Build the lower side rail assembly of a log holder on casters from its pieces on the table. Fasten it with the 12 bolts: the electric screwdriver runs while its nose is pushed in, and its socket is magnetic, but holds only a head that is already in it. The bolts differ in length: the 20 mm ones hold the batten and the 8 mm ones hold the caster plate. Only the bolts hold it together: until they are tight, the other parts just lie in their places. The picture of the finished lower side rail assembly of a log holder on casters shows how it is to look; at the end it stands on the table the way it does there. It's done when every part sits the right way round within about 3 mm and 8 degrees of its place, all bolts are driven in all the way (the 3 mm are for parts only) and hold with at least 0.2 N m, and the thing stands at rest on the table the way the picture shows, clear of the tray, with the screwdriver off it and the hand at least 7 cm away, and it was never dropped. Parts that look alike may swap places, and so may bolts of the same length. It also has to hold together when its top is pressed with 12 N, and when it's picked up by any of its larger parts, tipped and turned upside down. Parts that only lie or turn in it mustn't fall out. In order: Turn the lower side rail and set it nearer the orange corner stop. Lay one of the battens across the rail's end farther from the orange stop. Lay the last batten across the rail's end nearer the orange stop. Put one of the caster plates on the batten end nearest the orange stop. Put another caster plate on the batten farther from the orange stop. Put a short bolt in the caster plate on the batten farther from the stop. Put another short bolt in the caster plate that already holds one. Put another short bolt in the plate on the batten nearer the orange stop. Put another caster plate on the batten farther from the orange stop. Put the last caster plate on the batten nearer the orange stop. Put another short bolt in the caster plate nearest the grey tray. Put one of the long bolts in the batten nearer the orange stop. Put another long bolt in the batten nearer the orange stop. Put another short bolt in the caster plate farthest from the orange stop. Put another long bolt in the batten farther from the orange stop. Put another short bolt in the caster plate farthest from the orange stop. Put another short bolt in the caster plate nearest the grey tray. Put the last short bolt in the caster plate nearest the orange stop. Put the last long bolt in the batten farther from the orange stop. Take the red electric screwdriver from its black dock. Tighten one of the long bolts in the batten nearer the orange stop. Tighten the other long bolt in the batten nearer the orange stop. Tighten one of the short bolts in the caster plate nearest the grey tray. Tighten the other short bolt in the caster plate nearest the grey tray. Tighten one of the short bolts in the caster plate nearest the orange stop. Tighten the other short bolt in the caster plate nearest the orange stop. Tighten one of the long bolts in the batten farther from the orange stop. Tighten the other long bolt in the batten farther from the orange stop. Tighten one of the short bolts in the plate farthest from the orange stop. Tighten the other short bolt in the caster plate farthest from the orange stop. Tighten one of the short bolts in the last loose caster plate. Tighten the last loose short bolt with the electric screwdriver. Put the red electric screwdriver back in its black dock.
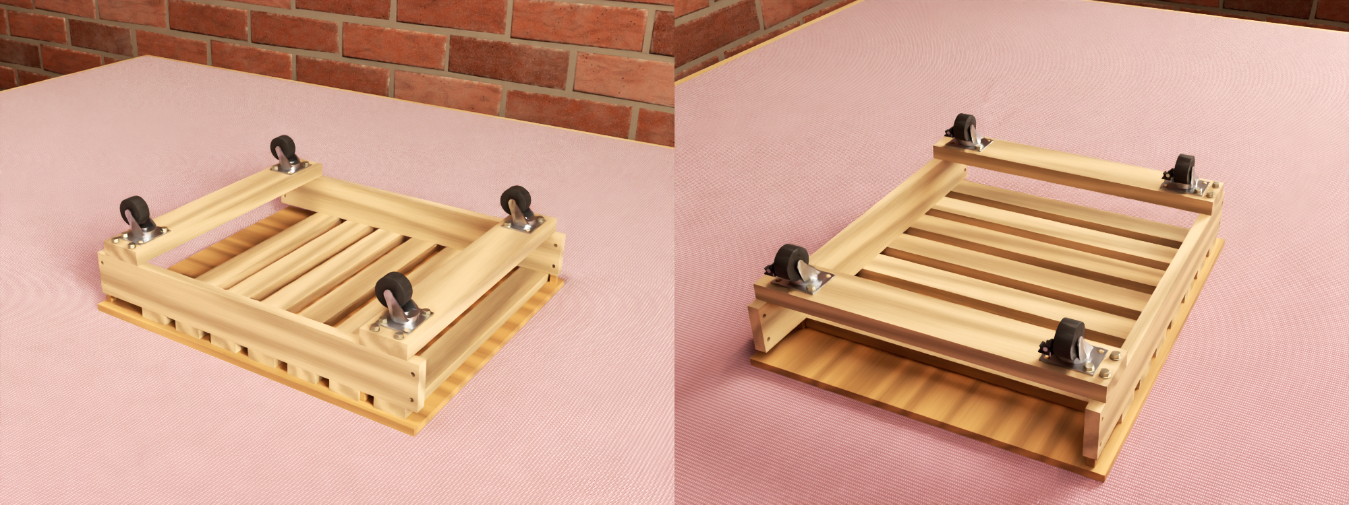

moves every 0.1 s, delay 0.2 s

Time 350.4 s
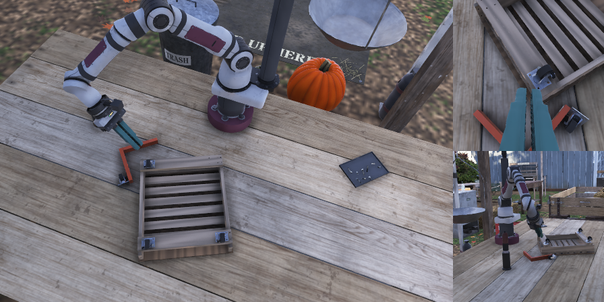C556 R448716396555581478456505410005

R492504494488473514500
R492505495489473513503
R492505495489472513500
R492505495490472513500
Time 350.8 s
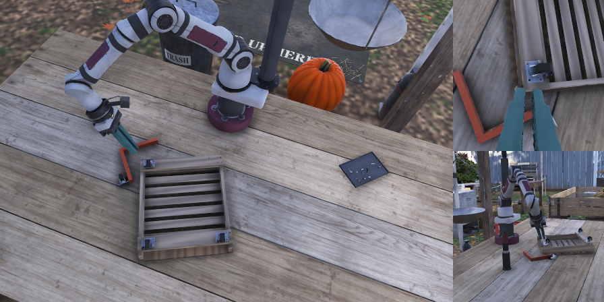C556 R445718394546587482497481402008

R492506495491472513500
R492506495492471512504
R493505494493470512500
R493506495493470511500
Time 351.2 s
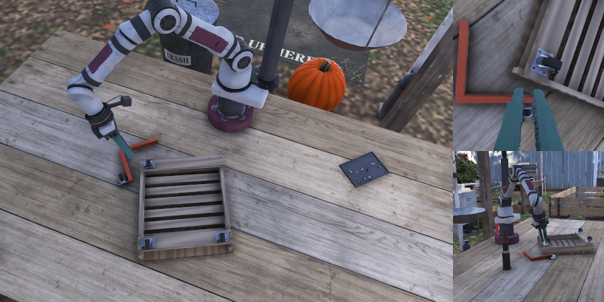C556 R442720392536592485542470414011

R493506495494470511500
R492507495495470511500
R492507495496470511500
R493508495496470510504
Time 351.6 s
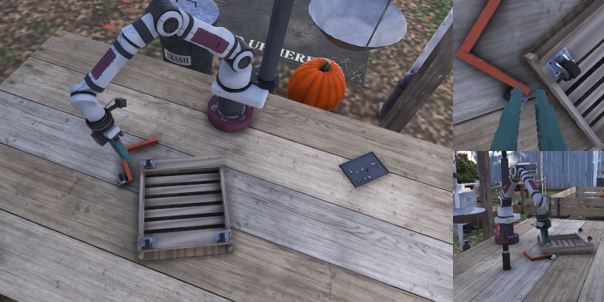C556 R439723389526596490580472446015

R492508495497470509500
R492508495498469509500
R493509495499470509497
R493509496499472509500
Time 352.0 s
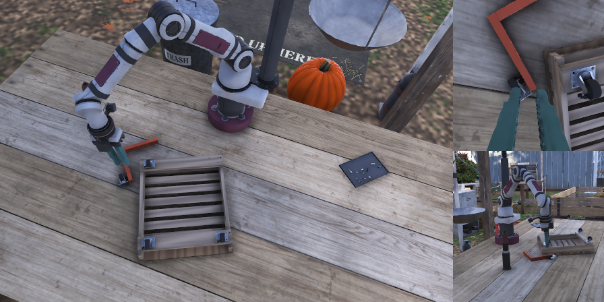C556 R436726387516598493598483490019

R494508496500475507500
R495506497500480505500
R497504497500487504500
R499503498500493503500
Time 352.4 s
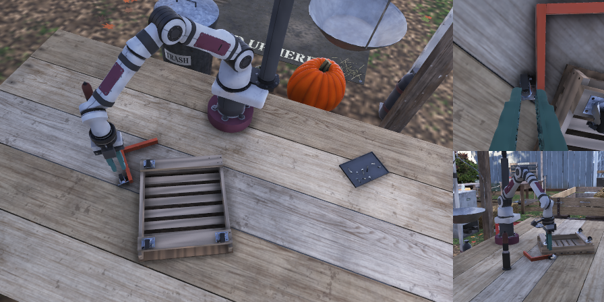C556 R433730385506600497594495532016

R499501499500497501500
hold
hold
hold
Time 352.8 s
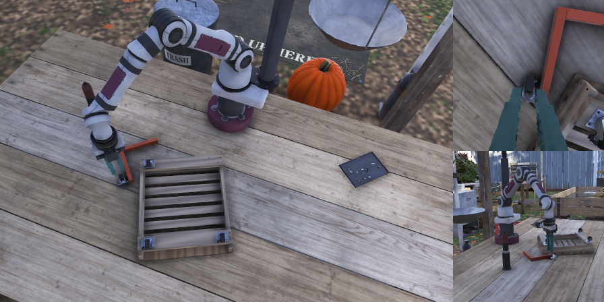C556 R432732384503600497589499545016

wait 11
R500501500
R501506500
R501511500
R501516500500499501500
R501518501
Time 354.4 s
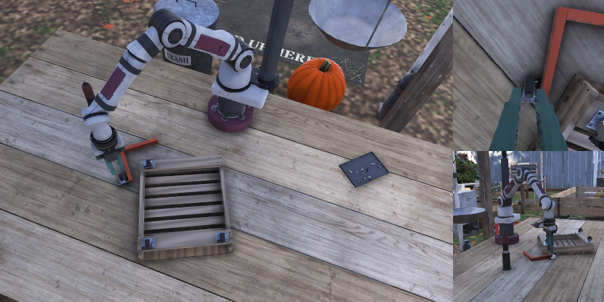C556 R432733384503600497589499545016

R501515501
R500509500
hold
hold
